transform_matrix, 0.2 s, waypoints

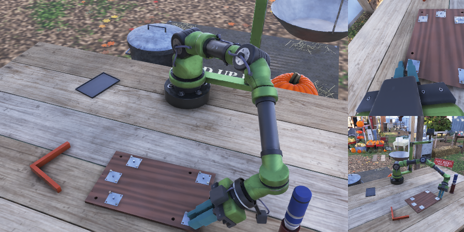R 517 202 796, 33 -70 -64, -91 -42 0, 12. Camera 966 331 1502, -72 -29 -64, -36 93 -1
matrix: 0.270 -0.906 0.326 0.517 -0.575 -0.423 -0.700 0.202 0.772 0.002 -0.635 0.796; gripper: 0.012

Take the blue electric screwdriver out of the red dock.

matrix: 0.342 -0.858 0.384 0.513 -0.568 -0.514 -0.643 0.210 0.749 0.002 -0.663 0.828
